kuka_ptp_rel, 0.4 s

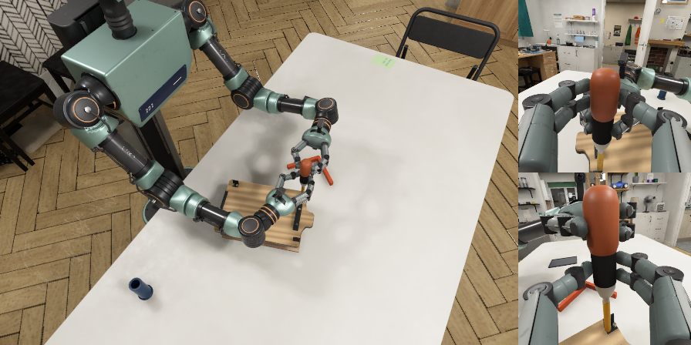R joints 30 -2 68 85 -79 8, 618 9 204, 19 98 -2, 98 -19 0, 23, tips 0 -20 144, 12 19 146, -12 19 146. L joints 32 2 72 90 -82 15, 619 20 253, 16 -99 0, -99 -16 1, 27, tips 0 22 145, 12 -22 146, -12 -22 146. Torso joints 671. Base. Camera 829 -524 1088, -32 46 -83, 86 51 -5

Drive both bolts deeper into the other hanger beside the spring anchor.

R: PTP_REL {A1 0.18, A2 0.10, A3 -1.57, A4 0.36, A5 0.07, A6 -1.35}
R: GRIP(7.9)
L: PTP_REL {A1 0.02, A2 0.05, A3 -1.33, A4 0.22, A5 -0.01, A6 -1.25}
L: GRIP(12.5)
